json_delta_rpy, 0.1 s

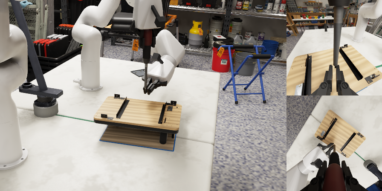R 421 25 356, 4 1 -100, -76 -64 -3, 34. L 434 52 164, -24 -90 -36, -97 26 1, 8. Camera 670 -1010 610, -22 89 -40, 96 26 5

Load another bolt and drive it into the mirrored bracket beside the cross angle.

{"right": {"grip": 0.00}, "left": {"position": {"x": 1.5, "y": 5.6, "z": 2.1}, "grip": 0.10}}
